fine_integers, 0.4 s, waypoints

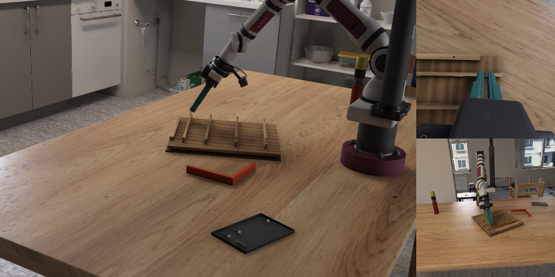R 553 31 65, 46 18 -87, 37 -93 0, 6. Camera -309 1556 567, 44 -84 -32, -87 -49 6
55300,3110,6454,-28980,-5536,-7603,600

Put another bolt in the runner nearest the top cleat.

55300,3113,6203,-28992,-5524,-7596,316
